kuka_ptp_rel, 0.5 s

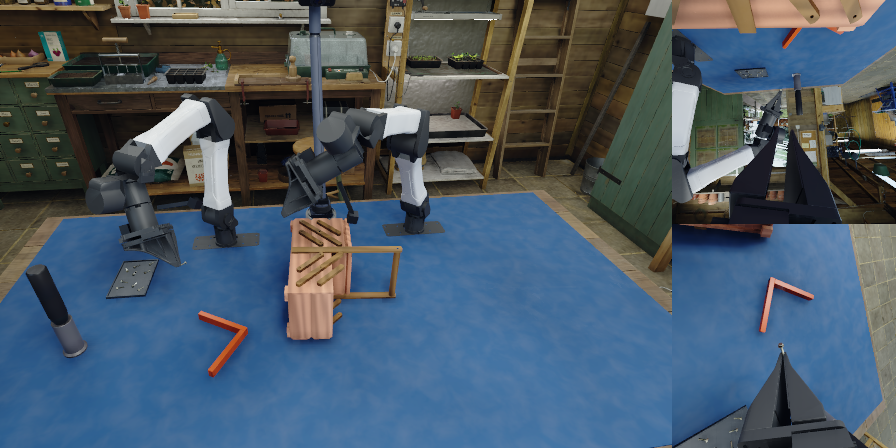R joints -36 -8 113 57 62 62, 354 -370 160, 50 23 -84, 87 -12 48, 1. L joints 44 25 52 52 51 -44, 370 -117 286, -1 -87 -50, 96 -15 24, 15. Camera 1113 -134 744, -82 14 -55, 15 99 2

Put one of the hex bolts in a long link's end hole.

R: PTP_REL {A1 11.37, A2 -8.25, A3 2.19, A4 -1.61, A5 -15.64, A6 18.69}
R: GRIP(0.0)
L: PTP_REL {A1 2.50, A2 0.61, A3 1.33, A4 -6.64, A5 -8.47, A6 -9.45}
